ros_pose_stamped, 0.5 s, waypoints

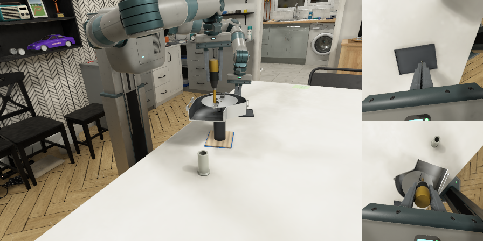R 497 -72 305, 0 1 -100, -89 -46 -1, 36. L 447 304 50, -2 -14 -99, -92 -39 8, 2. Base. Camera 925 -927 563, -52 74 -42, 83 55 -8
right_pose: {position: {x: 0.4975, y: -0.0724, z: 0.3048}, orientation: {x: -0.854, y: 0.520, z: 0.001, w: 0.005}}
right_gripper: {position: 0.0362}
left_pose: {position: {x: 0.4474, y: 0.3042, z: 0.0500}, orientation: {x: 0.832, y: -0.550, z: 0.028, w: 0.064}}
left_gripper: {position: 0.0017}
base: {forward: 0.0000, left: 0.0000, turn_left: 0.000}

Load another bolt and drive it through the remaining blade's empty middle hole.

right_pose: {position: {x: 0.4976, y: -0.0724, z: 0.2992}, orientation: {x: -0.857, y: 0.516, z: 0.003, w: 0.003}}
right_gripper: {position: 0.0262}
left_pose: {position: {x: 0.4517, y: 0.2701, z: 0.1113}, orientation: {x: 0.721, y: -0.610, z: 0.165, w: 0.285}}
left_gripper: {position: 0.0002}
base: {forward: 0.0000, left: -0.0001, turn_left: -0.001}
